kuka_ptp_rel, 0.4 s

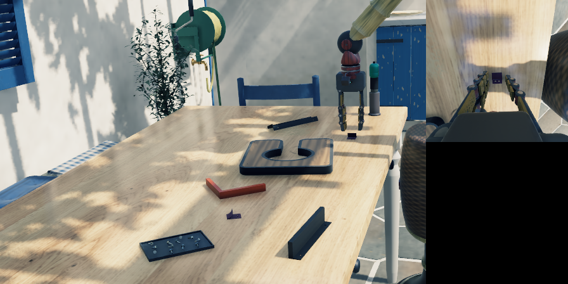R joints 7 -33 61 109 0 43 83, 362 -40 47, -1 0 -100, -100 0 1, 42. Torso joints 61. Base. Camera 6 2071 591, 37 -89 -26, -93 -36 -8

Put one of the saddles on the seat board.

PTP_REL {A1 -0.06, A2 0.97, A3 1.30, A4 -0.18, A5 -0.01, A6 -2.09, A7 0.07}
